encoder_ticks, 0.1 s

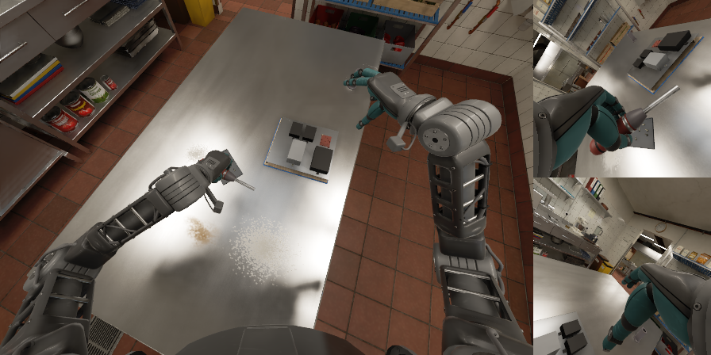R joints 25 42 -6 125 44 -68 15, 569 -242 1104, 47 17 -87, 82 29 50, 96, tips 15 -12 123, 23 106 124, 7 106 125, -10 40 66. L joints 29 45 -44 135 25 -85 28, 453 143 933, 16 18 -97, -88 47 -6, 29, tips 16 -26 124, 23 -69 125, 6 -70 125, -10 -43 56. Torso joints 327. Base. Head -1 68. Camera 217 -1 1466, 38 -1 -93, -2 -100 0
2332,2530,1978,3475,2554,1277,2214,96,15,-12,123,23,106,124,7,106,125,-10,40,66,2384,2561,1551,3583,2333,1077,2372,29,16,-26,124,23,-69,125,6,-70,125,-10,-43,56,327,0,0,2048,2036,2821

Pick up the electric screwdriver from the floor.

2332,2530,1978,3475,2553,1278,2214,96,15,-12,123,23,106,124,7,107,125,-10,40,66,2381,2563,1510,3614,2258,1090,2354,14,16,-42,120,23,-62,123,6,-61,122,-10,-43,56,327,0,0,2048,2037,2821
